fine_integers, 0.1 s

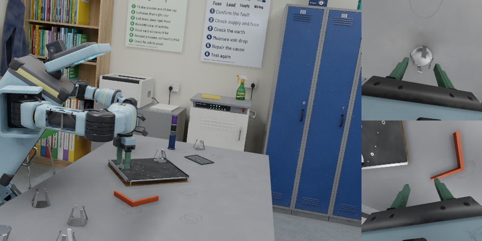R 442 -157 125, 1 0 -100, 39 -92 0, 63. L 491 474 62, -1 0 -100, -30 -95 0, 66. Base. Camera 343 -1749 649, 20 96 -20, 98 -18 11
44188,-15741,12499,-30763,-6286,-104,6294,49067,47381,6153,31026,-4762,-96,6551,0,0,0

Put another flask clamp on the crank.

43878,-20764,12589,-31143,-4026,-123,6138,49076,47397,6149,31030,-4767,-100,6551,-7,16,0
